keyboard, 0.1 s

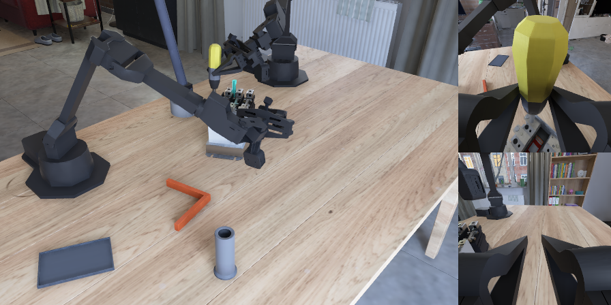R 132 507 974, 56 21 80, 82 -4 -57, 18. L -44 419 1056, -80 44 -41, -43 4 90, 30. Camera 664, 0 54 84, 100 1 0

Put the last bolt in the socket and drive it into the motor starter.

L> x11
